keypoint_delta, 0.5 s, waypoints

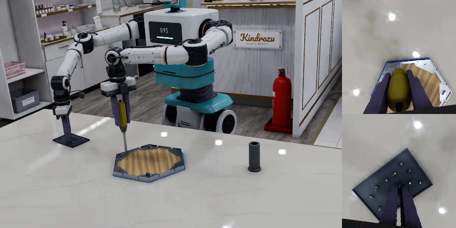R -505 706 1740, 0 100 0, 7 0 -100, 7. L -232 573 1562, 0 100 0, 81 0 59, 34. Base. Camera 721, -2 34 94, 100 7 0

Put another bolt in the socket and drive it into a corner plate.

R500502500500500493500500507 L500504500492500494509500506 B500500500
